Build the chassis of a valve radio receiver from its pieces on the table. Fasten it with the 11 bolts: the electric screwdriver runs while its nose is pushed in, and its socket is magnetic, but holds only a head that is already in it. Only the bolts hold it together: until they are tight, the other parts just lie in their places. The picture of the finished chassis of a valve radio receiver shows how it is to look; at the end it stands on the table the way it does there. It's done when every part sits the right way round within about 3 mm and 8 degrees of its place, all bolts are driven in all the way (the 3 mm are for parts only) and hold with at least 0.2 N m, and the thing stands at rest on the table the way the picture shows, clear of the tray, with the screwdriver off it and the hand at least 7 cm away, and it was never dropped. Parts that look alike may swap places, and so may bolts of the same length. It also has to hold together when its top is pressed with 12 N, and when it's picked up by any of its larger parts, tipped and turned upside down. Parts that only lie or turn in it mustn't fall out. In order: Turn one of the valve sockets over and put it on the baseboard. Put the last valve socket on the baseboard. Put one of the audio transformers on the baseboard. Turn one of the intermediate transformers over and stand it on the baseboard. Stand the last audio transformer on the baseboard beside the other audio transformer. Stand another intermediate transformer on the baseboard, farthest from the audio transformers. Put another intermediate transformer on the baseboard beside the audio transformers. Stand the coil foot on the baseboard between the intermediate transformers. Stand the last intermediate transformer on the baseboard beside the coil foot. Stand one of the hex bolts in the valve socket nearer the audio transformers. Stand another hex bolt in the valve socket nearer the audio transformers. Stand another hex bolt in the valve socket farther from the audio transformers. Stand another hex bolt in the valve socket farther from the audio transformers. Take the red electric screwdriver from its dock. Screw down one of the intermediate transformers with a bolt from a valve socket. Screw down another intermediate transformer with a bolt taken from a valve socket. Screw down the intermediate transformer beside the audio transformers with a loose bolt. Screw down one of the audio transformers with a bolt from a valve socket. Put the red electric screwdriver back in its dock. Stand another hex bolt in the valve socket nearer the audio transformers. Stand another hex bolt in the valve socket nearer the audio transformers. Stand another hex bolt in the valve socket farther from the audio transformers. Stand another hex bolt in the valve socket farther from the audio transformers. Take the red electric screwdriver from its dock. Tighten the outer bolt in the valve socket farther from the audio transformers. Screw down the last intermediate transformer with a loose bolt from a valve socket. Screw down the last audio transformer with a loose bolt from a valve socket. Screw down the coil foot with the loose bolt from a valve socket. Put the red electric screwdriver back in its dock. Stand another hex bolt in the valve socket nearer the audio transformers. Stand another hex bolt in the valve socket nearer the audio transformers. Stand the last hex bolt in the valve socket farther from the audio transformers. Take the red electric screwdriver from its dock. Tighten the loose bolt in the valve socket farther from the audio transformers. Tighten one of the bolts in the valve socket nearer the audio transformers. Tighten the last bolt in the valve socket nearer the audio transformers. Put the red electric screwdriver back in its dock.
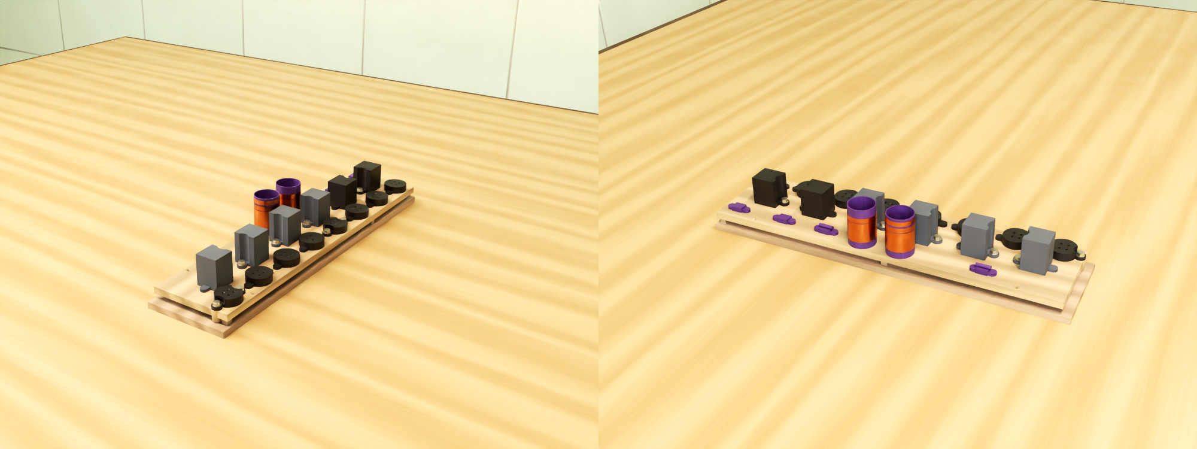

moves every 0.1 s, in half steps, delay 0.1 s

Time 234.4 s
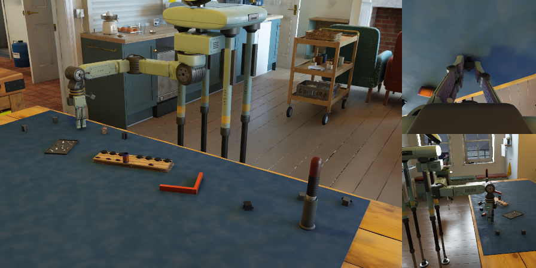C522 R357672703500600501447500585021e416614771

R515432481499500490500
R538448459499500475500
R555468441498500465500
R561482431497500461500e470484444
